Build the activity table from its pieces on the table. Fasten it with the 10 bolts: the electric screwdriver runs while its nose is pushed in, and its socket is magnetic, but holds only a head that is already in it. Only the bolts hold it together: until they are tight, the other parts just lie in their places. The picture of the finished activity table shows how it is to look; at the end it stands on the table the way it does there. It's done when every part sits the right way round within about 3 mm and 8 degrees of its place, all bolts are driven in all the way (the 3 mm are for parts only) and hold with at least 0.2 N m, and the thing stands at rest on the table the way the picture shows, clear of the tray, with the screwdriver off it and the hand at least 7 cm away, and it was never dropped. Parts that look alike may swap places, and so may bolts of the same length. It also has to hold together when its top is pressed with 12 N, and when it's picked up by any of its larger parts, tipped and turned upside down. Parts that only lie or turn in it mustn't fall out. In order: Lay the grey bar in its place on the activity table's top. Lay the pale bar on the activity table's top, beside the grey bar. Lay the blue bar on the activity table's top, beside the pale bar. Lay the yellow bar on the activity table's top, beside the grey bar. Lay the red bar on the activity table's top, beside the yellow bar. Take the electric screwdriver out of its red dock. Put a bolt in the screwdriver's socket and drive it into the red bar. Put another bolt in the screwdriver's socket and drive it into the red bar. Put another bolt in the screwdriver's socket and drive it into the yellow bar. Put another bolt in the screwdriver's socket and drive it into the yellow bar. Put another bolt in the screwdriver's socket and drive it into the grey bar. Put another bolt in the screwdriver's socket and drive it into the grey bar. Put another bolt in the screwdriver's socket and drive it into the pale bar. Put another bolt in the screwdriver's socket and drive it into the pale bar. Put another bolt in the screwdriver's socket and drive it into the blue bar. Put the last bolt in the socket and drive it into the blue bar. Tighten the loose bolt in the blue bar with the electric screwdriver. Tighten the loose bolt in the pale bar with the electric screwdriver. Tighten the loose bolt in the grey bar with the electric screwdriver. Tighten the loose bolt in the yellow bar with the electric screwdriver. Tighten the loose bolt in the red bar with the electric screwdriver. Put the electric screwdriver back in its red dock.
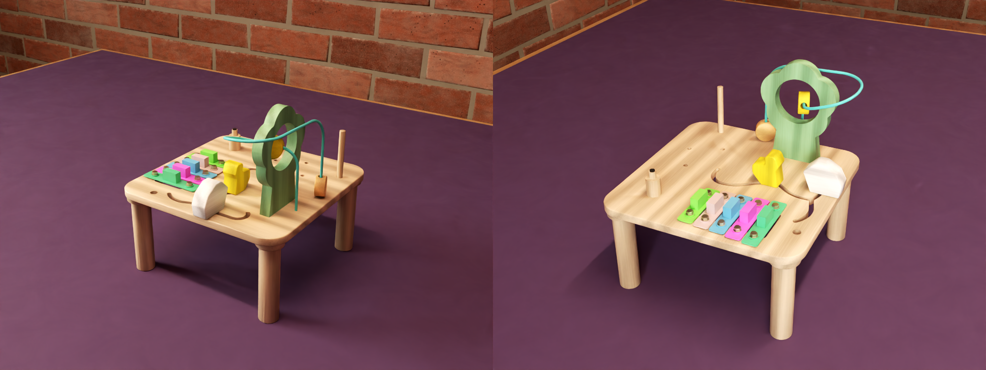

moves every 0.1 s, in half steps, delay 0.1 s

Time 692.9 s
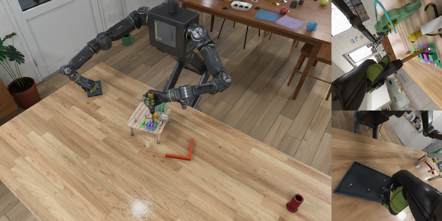C545 R372779569500600501600500501001t518535607i518559608m506543574r490540566l478539559e399711614 L467723473425530440560492421000t565404579i521468575m505471562r489472557l473463567e571726527

hold
hold
hold
hold
hold
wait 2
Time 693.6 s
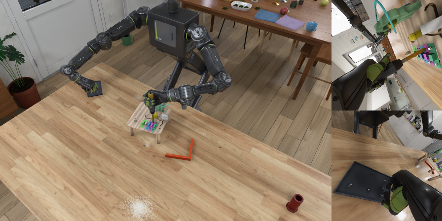C545 R372779569500600501600500501001t518535607i518559608m506543574r490540566l478539559e399711614 L467723473425530440560492421000t565404579i521468575m505471562r489472557l473463567e571726527

hold
hold
hold
hold
hold
